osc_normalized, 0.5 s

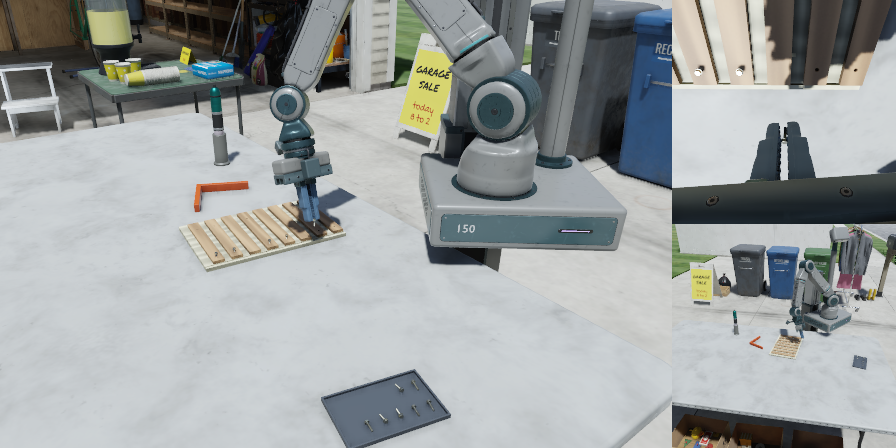R 85 -364 74, 26 19 -95, -62 79 -1, 6. Base. Camera 1093 -254 556, -89 -5 -44, -6 100 0

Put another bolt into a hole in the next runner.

[-0.280, 0.013, -0.200, 0.156, -0.178, 0.018, 1.00, 0.000, 0.000, -0.001]
